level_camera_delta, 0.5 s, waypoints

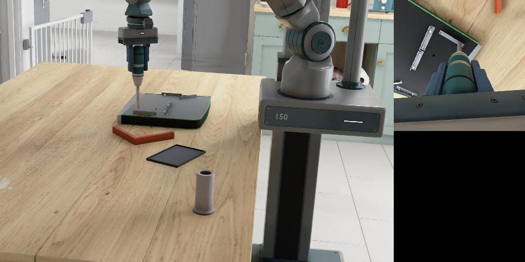R -161 404 1957, 1 100 1, -87 1 -50, 36. Base. Camera 581, 1 29 96, 100 -4 0

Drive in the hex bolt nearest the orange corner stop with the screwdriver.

R496486503499470501490 B500500500
